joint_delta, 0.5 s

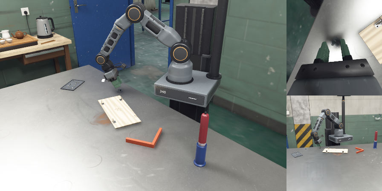R joints 73 45 102 -3 59 -3, 159 -363 811, -17 41 -90, 93 37 -1, 34. Torso joints 480. Base. Camera 1324 463 1477, -77 -43 -47, -48 88 -2

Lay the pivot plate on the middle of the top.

R534408638564253712495 B500500500
